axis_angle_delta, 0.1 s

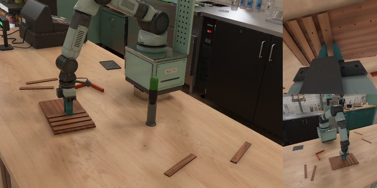R 483 24 26, 0 0 -100, -15 -99 0, 23. Camera 1018 1282 736, -54 -73 -41, -82 57 6

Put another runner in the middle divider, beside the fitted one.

gripper: 3.8
